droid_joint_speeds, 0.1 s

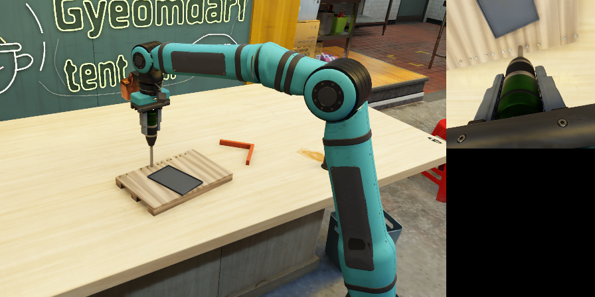R joints -19 15 84 0 80 12, 773 241 166, 1 0 -100, -11 99 0, 38. Base. Camera -257 784 725, 68 -56 -47, -60 -80 7

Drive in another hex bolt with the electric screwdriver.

[-0.01, 0.00, -0.07, 0.00, 0.07, 0.01, 0.80, 0.000, 0.000, 0.00]
